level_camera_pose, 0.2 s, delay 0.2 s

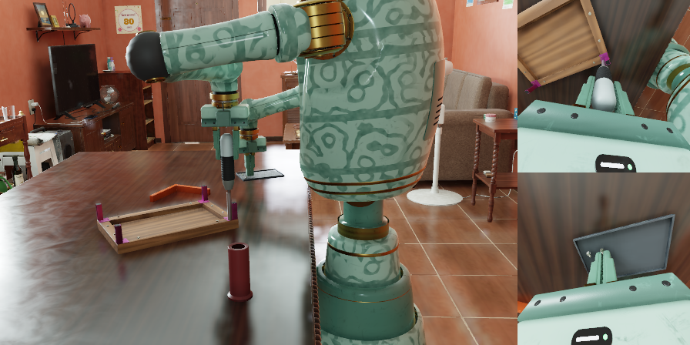R -43 467 1776, 0 100 -1, 96 0 29, 2. L -85 287 1270, 0 100 2, 100 0 -7, 32. Base. Camera 483, -1 26 97, 100 3 0
R489617694500600499596500529002 L479572567500600502600500493032 B500500500

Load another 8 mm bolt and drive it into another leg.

R489617694500600499596501530000 L479573567500600503600500493023
